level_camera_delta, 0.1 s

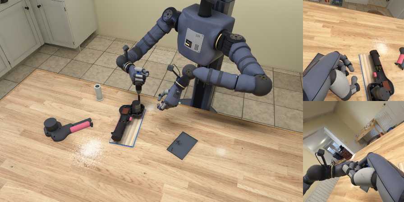R 0 751 932, 96 6 -29, -28 -7 -96, 0, tips 35 65 102, 20 40 67, 5 37 69, -9 31 65, -21 29 64. L 35 829 828, -64 71 28, 9 -29 95, 4, tips 18 -33 106, 18 -61 108, 6 -43 74, -10 -40 66, -21 -39 60. Base. Camera 1016, 0 70 71, 100 0 0

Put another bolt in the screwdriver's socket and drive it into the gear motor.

R501500502500500501500t499502499i499506487m499507484r499512490l499510485 L500500500500500500501t500500500i500500500m500500500r500500500l500500500 B500500500
